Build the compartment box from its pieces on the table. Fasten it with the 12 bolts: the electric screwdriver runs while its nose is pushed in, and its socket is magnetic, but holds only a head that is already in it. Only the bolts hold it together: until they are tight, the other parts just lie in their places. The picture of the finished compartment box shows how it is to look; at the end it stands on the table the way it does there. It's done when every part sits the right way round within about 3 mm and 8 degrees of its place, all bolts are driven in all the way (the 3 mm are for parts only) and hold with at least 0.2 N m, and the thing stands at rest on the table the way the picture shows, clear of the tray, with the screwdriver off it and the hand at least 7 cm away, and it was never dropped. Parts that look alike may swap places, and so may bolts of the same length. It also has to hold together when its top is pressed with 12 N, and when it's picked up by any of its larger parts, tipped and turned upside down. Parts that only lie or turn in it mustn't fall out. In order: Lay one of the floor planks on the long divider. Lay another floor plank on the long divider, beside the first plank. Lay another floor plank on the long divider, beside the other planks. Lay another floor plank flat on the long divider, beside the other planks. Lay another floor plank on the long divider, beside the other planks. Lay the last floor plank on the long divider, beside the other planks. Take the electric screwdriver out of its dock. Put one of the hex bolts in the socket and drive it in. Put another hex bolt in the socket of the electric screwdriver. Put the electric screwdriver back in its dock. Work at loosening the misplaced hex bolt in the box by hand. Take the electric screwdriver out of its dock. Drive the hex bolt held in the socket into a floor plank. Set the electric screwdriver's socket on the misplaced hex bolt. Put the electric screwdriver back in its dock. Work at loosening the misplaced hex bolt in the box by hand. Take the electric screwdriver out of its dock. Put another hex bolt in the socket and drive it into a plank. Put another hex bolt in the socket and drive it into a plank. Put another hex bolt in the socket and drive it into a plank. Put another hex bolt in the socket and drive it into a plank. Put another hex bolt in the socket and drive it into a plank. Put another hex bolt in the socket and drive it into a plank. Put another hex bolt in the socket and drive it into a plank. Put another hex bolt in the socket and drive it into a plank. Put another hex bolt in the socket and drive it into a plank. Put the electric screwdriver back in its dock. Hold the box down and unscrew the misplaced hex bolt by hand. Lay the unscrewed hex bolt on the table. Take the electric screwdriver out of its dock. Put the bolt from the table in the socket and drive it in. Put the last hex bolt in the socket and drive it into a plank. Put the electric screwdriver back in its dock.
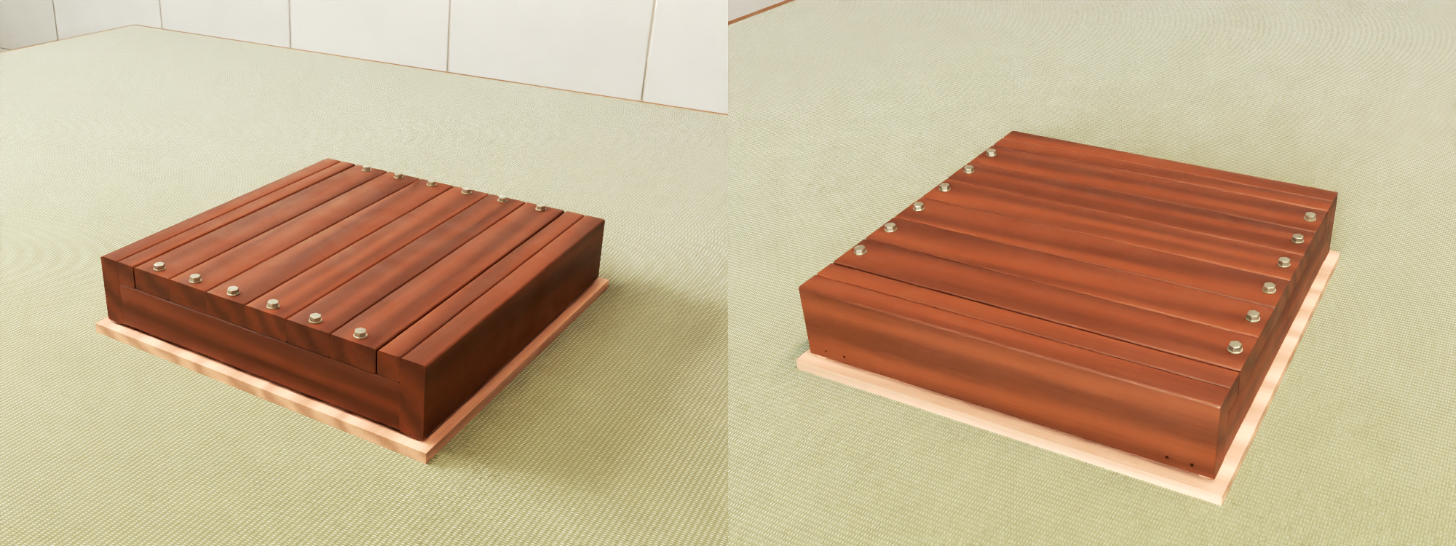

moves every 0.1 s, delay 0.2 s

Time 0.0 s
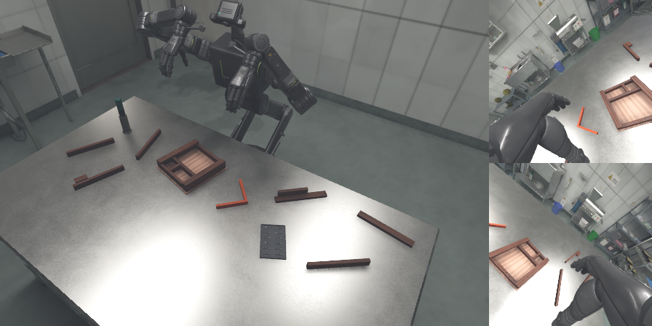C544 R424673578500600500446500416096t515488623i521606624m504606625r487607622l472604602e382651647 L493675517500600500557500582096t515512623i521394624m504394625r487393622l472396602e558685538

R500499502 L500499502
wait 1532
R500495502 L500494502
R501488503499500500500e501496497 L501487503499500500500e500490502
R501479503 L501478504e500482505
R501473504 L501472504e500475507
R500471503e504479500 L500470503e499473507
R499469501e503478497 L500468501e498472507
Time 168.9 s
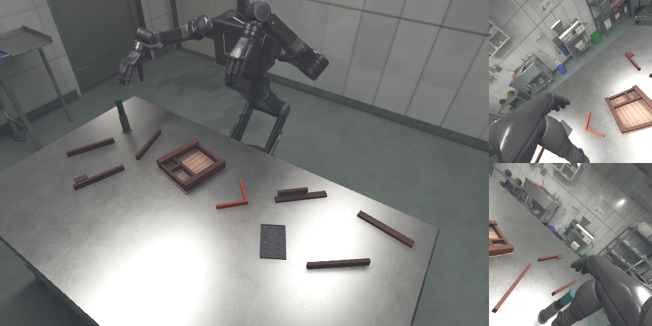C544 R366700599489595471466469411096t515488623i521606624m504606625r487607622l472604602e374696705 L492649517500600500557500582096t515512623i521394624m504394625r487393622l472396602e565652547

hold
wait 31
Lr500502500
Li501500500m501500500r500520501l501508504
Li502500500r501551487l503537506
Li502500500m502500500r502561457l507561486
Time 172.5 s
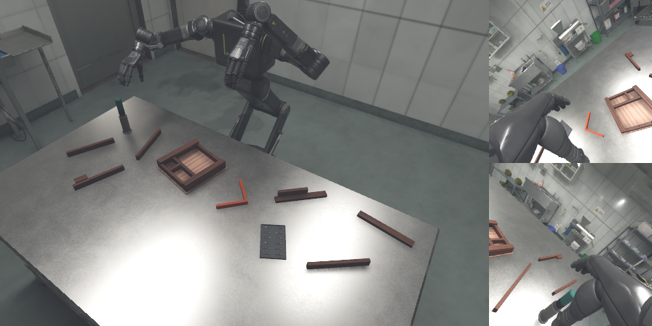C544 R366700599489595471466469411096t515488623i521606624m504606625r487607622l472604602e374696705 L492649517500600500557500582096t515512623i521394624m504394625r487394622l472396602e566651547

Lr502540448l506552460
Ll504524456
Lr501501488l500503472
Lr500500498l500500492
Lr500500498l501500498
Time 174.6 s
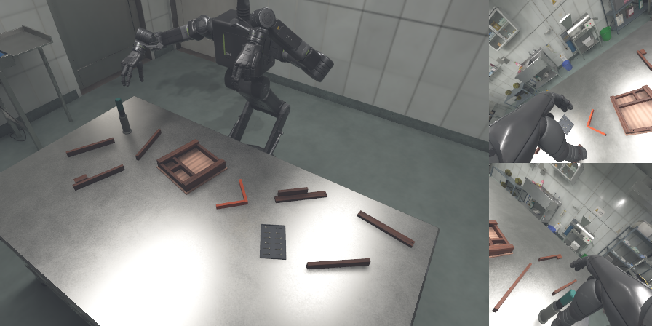C544 R366700599489595471466469411096t515488623i523606624m506606625r490540566l479539560e374696705 L499655513497600499547503588074t515498625i524411626m506407625r490460566l479461559e571654548

L532528481498481504500t500488500i500512500m500512500
L533528482498481505500t500489500i500511500m500512500
L533528481498481505500t500490500i500506500m500511500
L533529481498481504500t500496500i500504500m500505500
L532529481498481504500t500497500m500503500
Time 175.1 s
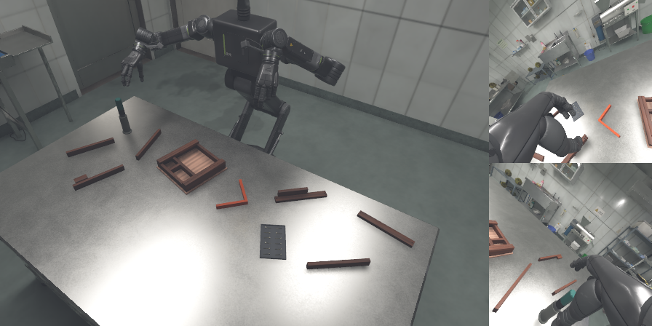C544 R366700599489595471466469411096t515488623i523606624m506606625r490540566l479539559e374696705 L515669503491599493515508599037t515480624i524429626m506427625r490460566l479461559e585662554

L531530480498481504500i500502500
L530529480498481504500t500494499i499504499m500504499r500499498l500500499
L531529481498481504500t500498500i500499500m500501500r500499500l500500501
L531528481498481505500i500499500l500500501
L532529480498481505500r500500501
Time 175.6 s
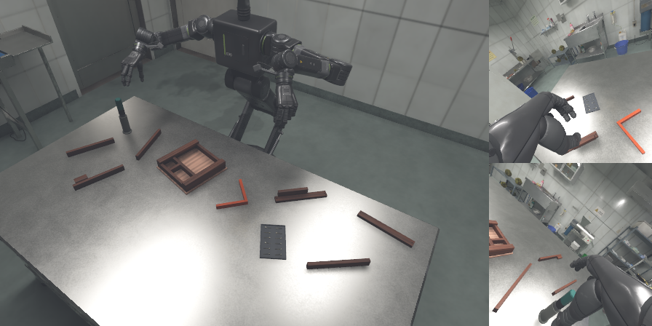C544 R366700599489595471466469411096t515488623i523606624m506606625r490540566l479539559e374696705 L531685493487598486481511597026t515474624i523434625m506433625r490460565l479461559e595667562

L532528479498481504500m500499500
L532528480498481504500
L531528480498481504500
L531528479498480504500
L530529480498480504500
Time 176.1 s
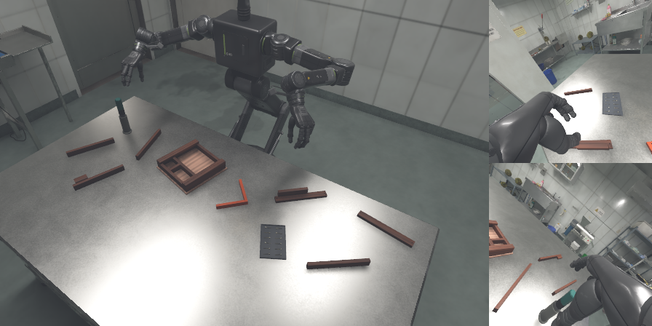C544 R366700599489595471466469411096t515488623i523606624m506606625r490540566l479539559e374696705 L548700483485596478448511585028t515474625i524432625m506432625r490459566l478461560e600669566

L530529481498481504500
L530529481498481504500
L531529480497481504500
L530529481497481504500e491505492
L530528481498481504500
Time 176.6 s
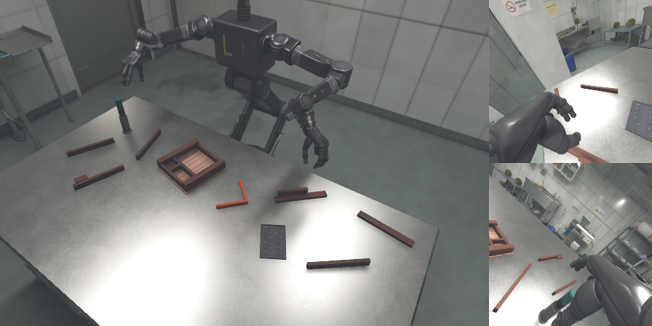C544 R366700599489595471466469411096t515488623i523606624m506606625r490540566l479539559e374696705 L564716472486594470422508561028t515474625i524432625m506432625r490459566l478461560e599672565

L529526480498481504500
L529527480498481504500
L527524482498483504500
L524520485498485503500
L518514490498489502500
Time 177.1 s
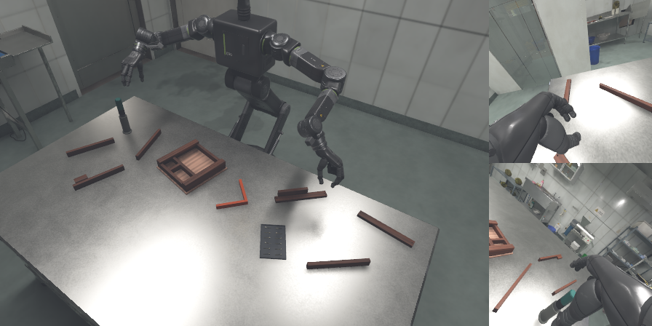C544 R366700599489595471466469411096t515488623i523606624m506606625r490540566l479539559e374696705 L580731462491592462405503532028t515474625i524432625m506432625r490459566l478461560e592676560

L512509494499492501500e491502493
L507504497
hold
hold
hold
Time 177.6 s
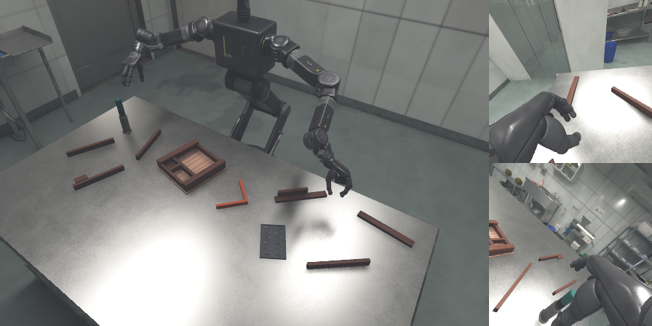C544 R366700599489595471466469411096t515488623i523606624m506606625r490540566l479539559e373697704 L588737457494591460401501517028t515474625i524432625m506432625r490459566l478461560e586680555

hold
B500498497
B501488485
B503473468
B503460452
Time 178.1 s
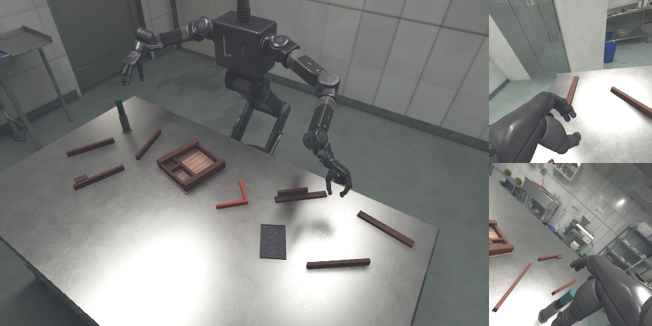C544 R366700600489595471465469411096t515488623i523606624m506606625r490540566l479539559e373697704 L586737457493591460402501518028t515474625i524432625m506432625r490459566l478461560e585680555

B503452442
B503449439
B504453444
L505502500500499501500 B503464456
B502478473
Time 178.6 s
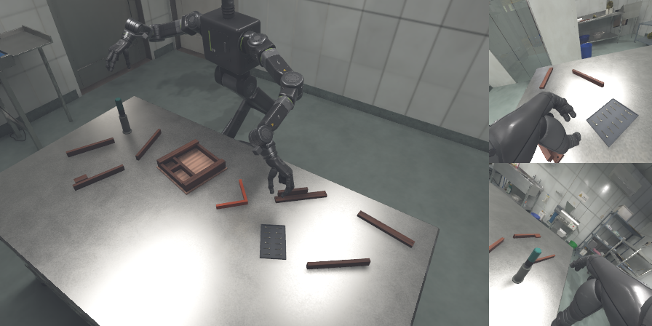C544 R336701639484595474449469420096t515488623i523606624m506606625r490540566l479539559e366697737 L525736457486591462407501537028t515474625i524432625m506432625r490459566l478461560e549679553

B501490487
L505502497 B504489485
B509477469
B514464451
B516455441
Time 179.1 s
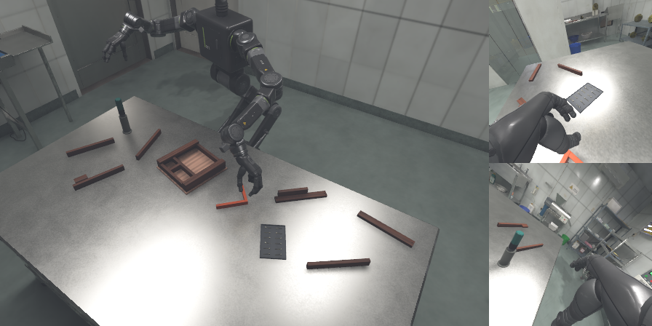C544 R328699658481595476442469425096t515488623i523606624m506606625r490540566l479539559e363697755 L499738458482591463410500544028t515474625i524432625m506432625r490459566l478461560e526680554

B517453440
B515457445
B512467457
B507481474
B504491487
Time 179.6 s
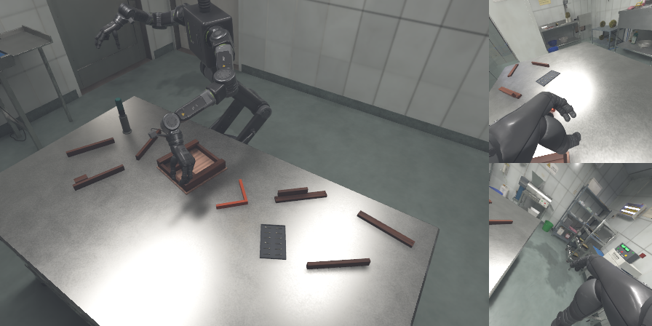C544 R303701703477595480427469438096t515488623i523606624m506606625r490540566l479539559e361697788 L430736472475591467422501562028t515474625i524432625m506432625r490459566l478461560e480679558

B507489484
B516478467
B524466450
B528458442
B529456440
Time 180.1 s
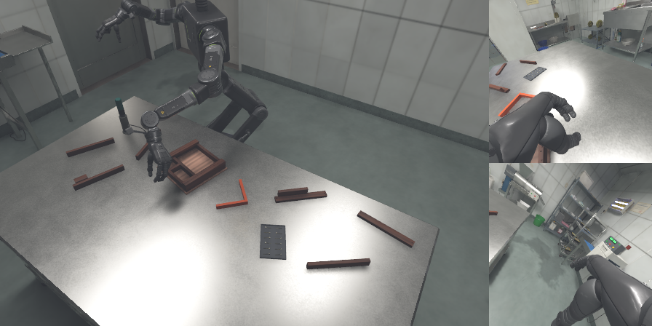C544 R299699720474595483422469445096t515488623i523606624m506606625r490540566l479539559e362697802 L403738479471591471428499569028t515474625i524432625m506432625r490459566l478461560e459679562

B525462447
B519472460
B510485478
hold
hold
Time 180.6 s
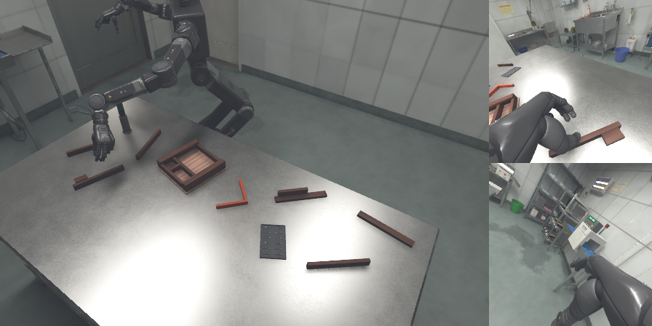C544 R284701763472595487413469461096t515488623i523606624m506606625r490540566l479539559e365697830 L342736506467591475442501581028t515474625i524432625m506432625r490459566l478461560e413679575

hold
hold
hold
hold
hold
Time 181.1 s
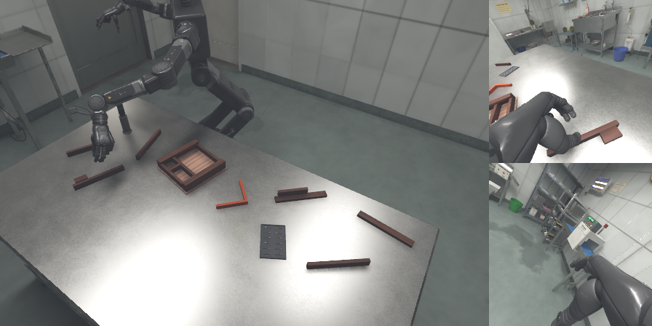C544 R286700762472595487413469461096t515488623i523606624m506606625r490540566l479539559e365697831 L343737505467591476442500581028t515474625i524432625m506432625r490459566l478461560e410680576

hold
hold
hold
hold
L500502501
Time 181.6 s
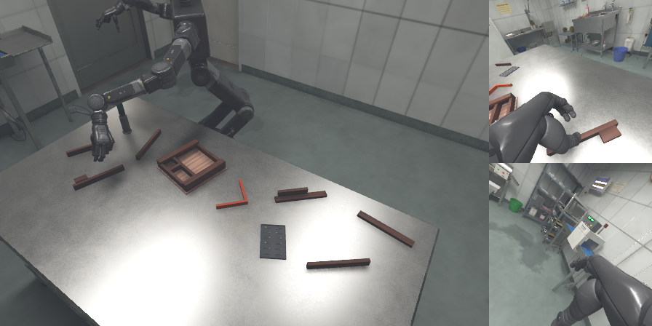C544 R286700762472595487413469461096t515488623i523606624m506606625r490540566l479539559e365697831 L342737505467591476442500581028t515474625i524432625m506432625r490459566l478461560e410680576

L500510500
L500518500
L500524500
L500525499
L500525498
L500521498
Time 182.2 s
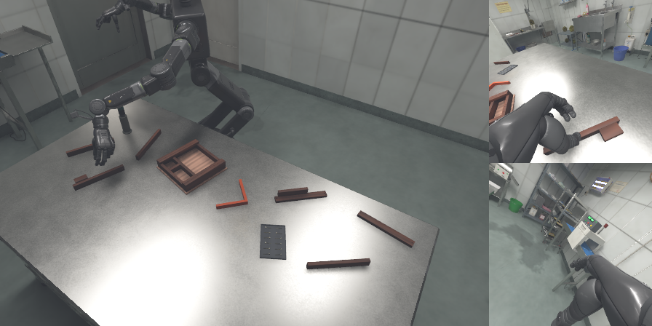C544 R286700762472595487413469461096t515488623i523606624m506606625r490540566l479539559e365697831 L342742505467591476442500581028t515474625i524432625m506432625r490459566l478461560e408682577

L500516500
L500510501
hold
hold
hold
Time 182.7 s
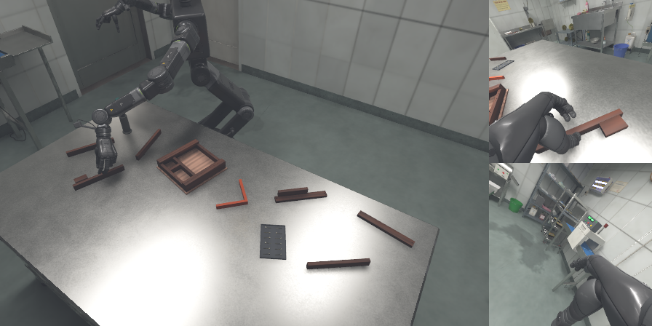C544 R285700762472595487413469461096t515488623i523606624m506606625r490540566l479539559e365697831 L342754504467591476442500581028t515474625i524432625m506432625r490459566l478461560e405687579

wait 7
L501499500
L500503500
L498508499
L496512498500501499500
L496514498
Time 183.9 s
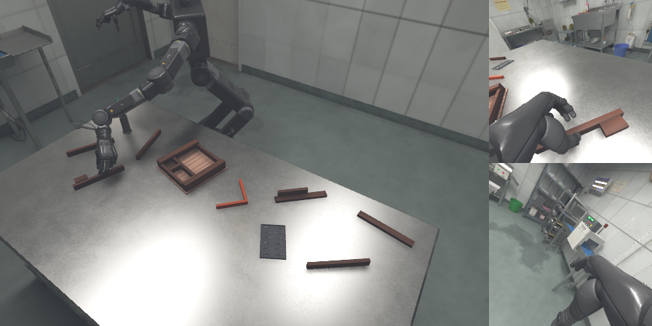C544 R286700762472595487413469461096t515488623i523606624m506606625r490540566l479539559e365697831 L342756504467591476442500581028t515474625i524432625m506432625r490459566l478461560e404687579

L497513498
L498510498
L498506499
L498504500
L499502500
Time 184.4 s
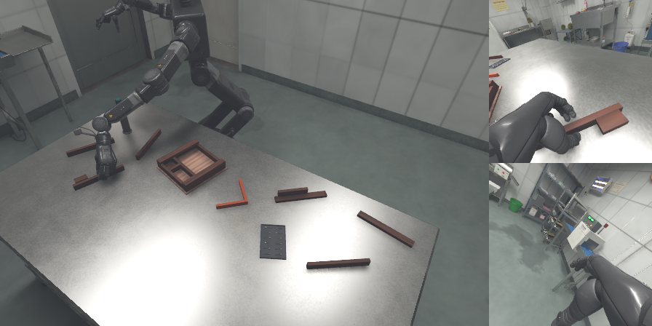C544 R285700762472595487413469461096t515488623i523606624m506606625r490540566l479539559e365697831 L340762502467592476443501582028t515474625i524432625m506432625r490459566l478461560e398692582

hold
hold
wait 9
Lt500494500i500505500m500505500
hold
Lt500495500i500505500m500505500
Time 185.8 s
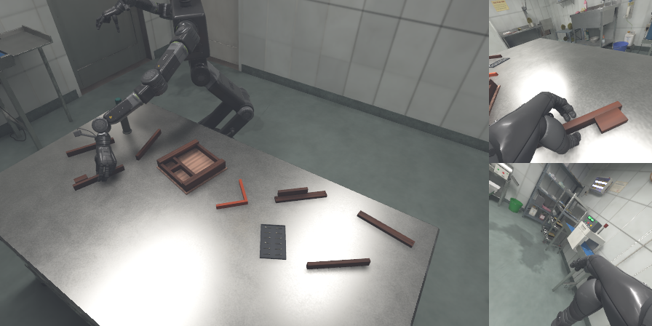C544 R285700762472595487413469461096t515488623i523606624m506606625r490540566l479539559e365697831 L340764502467592476443501582028t515474625i524432625m506432625r490459566l478461560e395693584

Lt500495500i500505500m500505500
Lt500495500i500505500m500505500
Lt500495500i500506500m500505500
Lt500501500i500502500m500505500
Lt500494498i499503499m500502499r500500499
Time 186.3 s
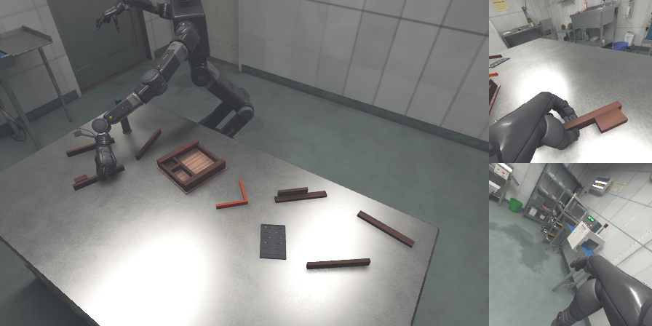C544 R285700762472595487413469461096t515488623i523606624m506606625r490540566l479539559e365697831 L340764502467592476443501582012t515467625i524440626m506440625r490459566l478461560e395693584

Lt501486495i499505497m500504497r500500497l501500498
Lt502479493i498508497m500507496
Lt502480493i498509497r500500497l501500497
Lm499508496r500500497
Lr500500497l501500498
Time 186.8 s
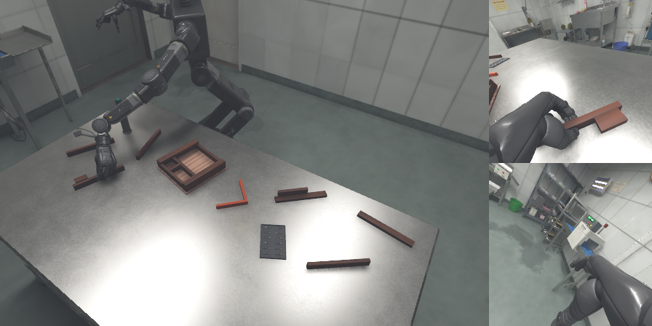C544 R285700762472595487413469461096t515488623i523606624m506606625r490540566l479539559e365697831 L340764502467592476443501582009t515465624i524441625m506441625r490459564l479461558e395693584

Li499510496r500500497l500500498
Lr500500497l500500498
Ll500500498
Ri500498501 Lr500499497l500499498
R499497494499499499500t500506501i500491501m500494500 L501494501l500499498
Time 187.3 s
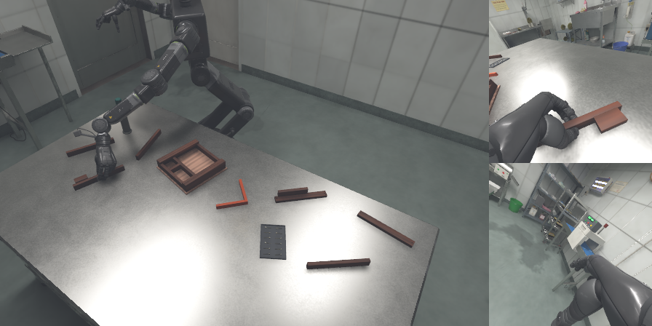C544 R285700762472595487413469461096t515488623i523606624m506606625r490540566l479539559e365697831 L340764502467592476443501582009t515465624i524442625m506441625r490460560l479460555e395693584

R496494483498498497500t500511501i500486501m500488500 L500488501i498509497l500499498
R493492472497496495500t500512501i501488500m500488500 L500480500r500499499
R491490465497495494500t500513500i501490500m500488500 L500473500l500499499
R490489461497495493500t500512500i500489500m500488500 L500464502499500500500r499499499e516479489
R490488457496495493500t500513500i500489500m500488500 L499456505498501500500r499499499
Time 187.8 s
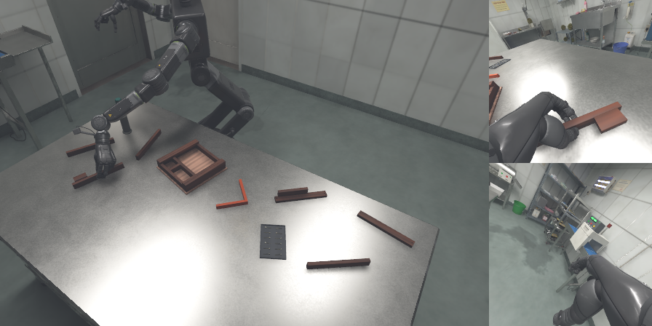C544 R284699757475596485413471460084t515496624i523593626m506597625r490540566l479539559e358699826 L340761502467592476443501582009t515465624i524441625m506441625r490459557l478459552e398691582

R490489455495494492500t500511500i500495500m500488500 L498452509497502500500
R490488455495494492500t500509500i500497500m500497500r500501499 L496450512496503500500
R490488455496494493500t501519497i499491499m500492498r500500497l500500498 L494451516496504500500r500499500
R491488455496495493500t502528493i499484497m500487496r500500497l501500497 L493451518495505499500
R490489454495495492500t502523494i499486498m500487497r500500497 L494450519494505499500
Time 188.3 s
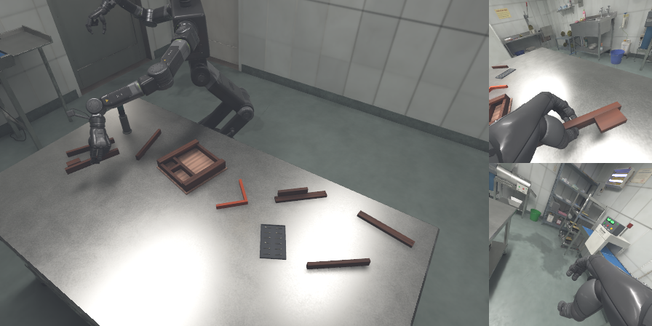C544 R279694734490597477414480453050t515515624i524580626m506579625r490540566l479539559e340699806 L339741504467591474444504583009t515465624i523441625m506441625r490458556l478458551e407681577

R489489455495494492500t499486503i501506501m500504502r500500502l500500502 L495450520494505500500
R489488455495494493500i501511502r500500502l500500502 L495450520494505500500
R490487454495494493500r500500502 L494451520494505499500e507487498
R490488454496495493500r500500501l500500501 L494456521493506499500
R490488455496495493500 L493462523492507499500
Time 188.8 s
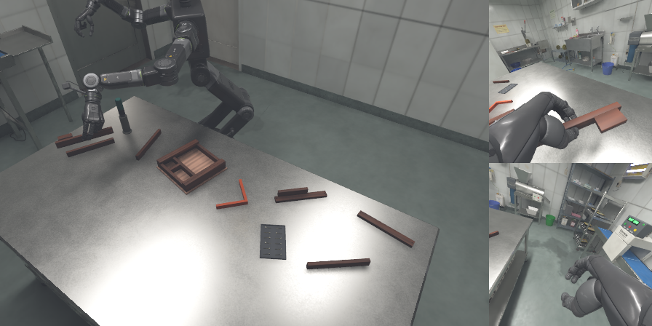C544 R274688707509595469418490444034t515525624i524573625m506574625r490540565l479539559e328693784 L335713514465588467452514587009t515465624i523441625m506441625r490457556l478458551e414674575

R489487455495495493500 L492470528491508499500t502482494
R489490455495495493500 L491479534489509499500
R492495459496495494500 L489487540487511498500
R495500465497496495500 L487494543486512498500
R498505473497498496500e504488475 L486497546486512498500
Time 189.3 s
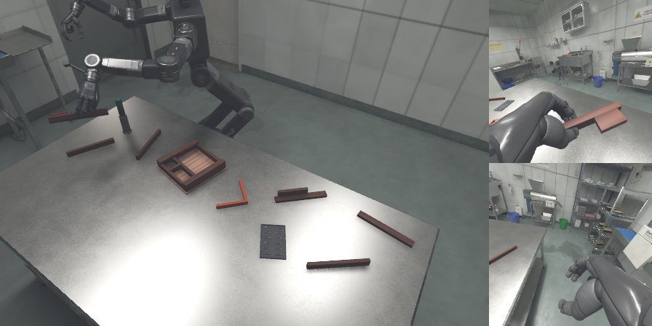C544 R269683683526590464423497437044t515518625i524576625m506576625r490540566l478539560e323683760 L331696526463583458464528589009t515465624i523441625m506441625r490457556l478458551e417671574

R501507481498499498500 L486497546486512498500
R503509488 L487496547486513498500
R504511494499500500500 L487498546486513498500
R503506498 L486497545486513498500
L486496544486512498500
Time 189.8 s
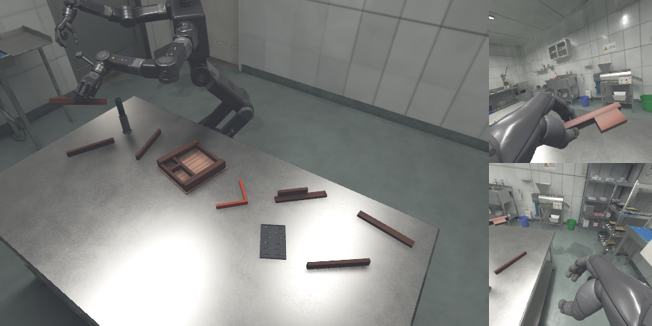C544 R268685669533587463426500433044t515518625i524576625m506576625r490540566l478539560e324678748 L323693548456573447485552584009t515465624i523441625m506441625r490457556l478458551e415672574

L487496544486512498500
L487497545485512498500
L486497544485512498500e482503505
L485497543485513498500
L485497543486513498500
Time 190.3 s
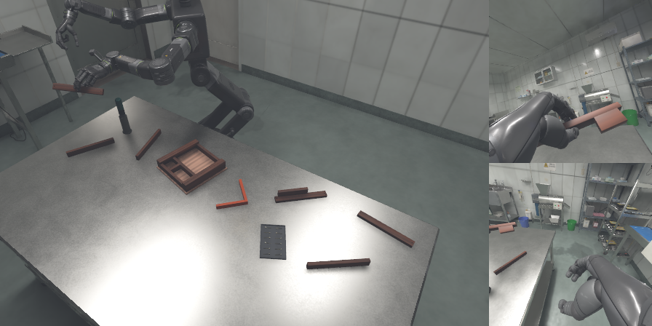C544 R269687668533586462426499433044t515518625i524576625m506576625r490540566l478539560e325680748 L315692571446560441504572569009t515465624i523441625m506441625r490457556l478458551e408675576

L486499544486513498500
L486498545486512498500e479503507
L486498545485512498500
L487497544485512498500
L488497543486513498500e482500508
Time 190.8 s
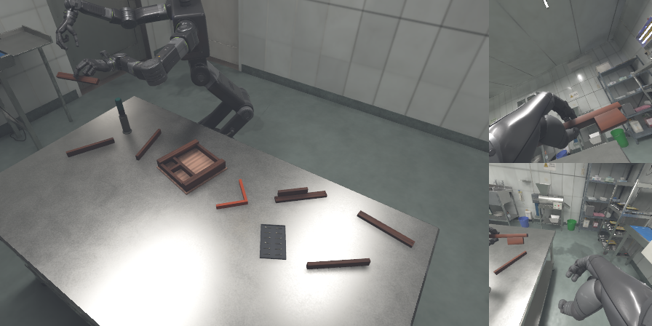C544 R269687668533586462426499433044t515518625i524576625m506576625r490540566l478539560e325679748 L306691593435547441521586546009t515465624i523441625m506441625r490457556l478458551e398677579

L488497543486513498500
L487496543486513498500
L487496542486513498500e482498510
R501499501 L487497542485513498500
L486498543485513498500
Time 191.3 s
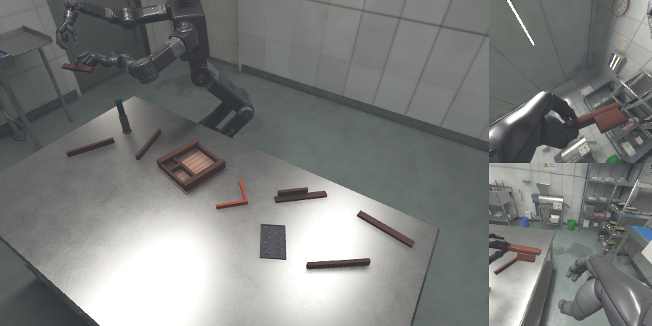C544 R269687668533586462426499433044t515518625i524576625m506576625r490540566l478539560e325680748 L298689615424535445532593516009t515465624i523441625m506441625r490457556l478458551e388678584

L486497543486513498500e482495512
L487497543486512498500
L488496543486512499500e483492513
L489498539487512498500
L490496533489510499500
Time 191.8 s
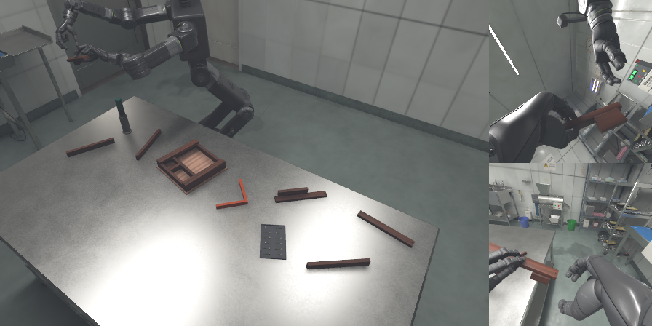C544 R269687668533586462426499433044t515518625i524576625m506576625r490540566l478539560e324680748 L291688635415527455536593487009t515465624i523441625m506441625r490457556l478458551e378676589

L492498527491508499500e489494508
L494497520494506499500
L497498512496504499500
hold
hold
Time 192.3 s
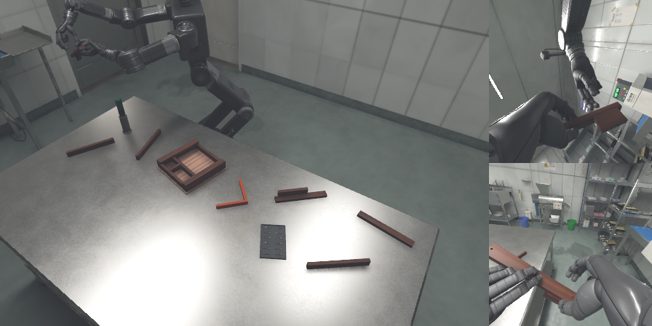C544 R269688668533586462426499433044t515518625i524576625m506576625r490540566l478539560e325680748 L284687653408521466534586462009t515465624i523441625m506441625r490457556l478458551e372673595

L502499501
hold
Lm500507497 B500501501
B495506510
Lt501482493 B488516525
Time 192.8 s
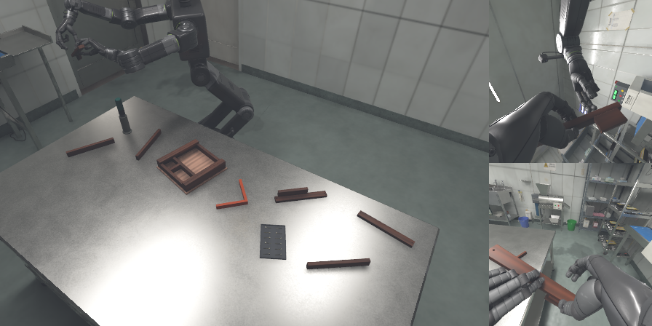C544 R269687668533586462426499433044t515518625i524576625m506576625r490540566l478539560e325680748 L284687654408520467533586460009t515465624i523441625m506441625r490457556l478458551e372672595

B479527543
B472535556
Lm499508497 B467540564
B466542566
B469538561
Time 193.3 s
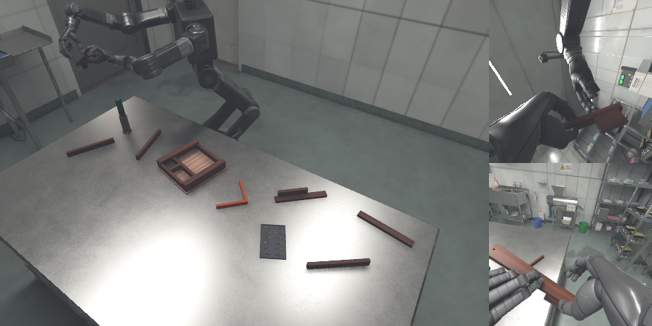C544 R288687638538586467436499423044t515518625i524576625m506576625r490540566l478539560e331680729 L305687626414520454539586465009t515465624i523441625m506441625r490457556l478458551e395672581

Lt502483494 B475531550
B483521535
B492511518
B497507511
B496515520
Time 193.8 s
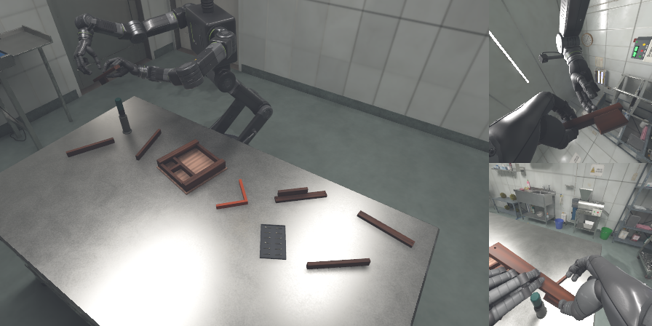C544 R322687601543587475451499413044t515518625i524576625m506576625r490540566l478539560e348680697 L341687593423520439544586473009t514465624i523441625m506441625r490457556l478458551e440672565

Lt503483494i499510496m500509496 B491528538
B486540554
B483547563
Li498509497 B483549566
B484547564
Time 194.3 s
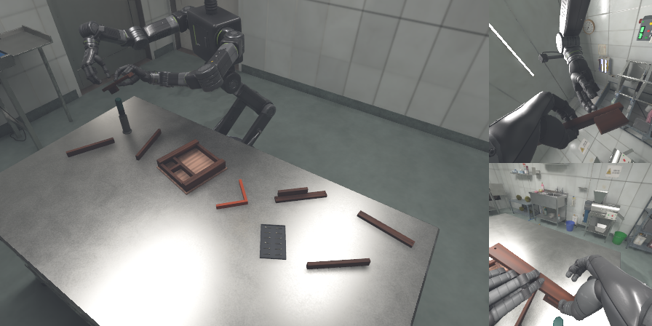C544 R338688582547586479460499408044t515518625i524576625m506576625r490540566l478539560e357680677 L358687576430521431547585478009t515465624i524442625m506441625r490457556l478458551e464672557

B486541556
B489531543
B493518526
B498509512
B500511513
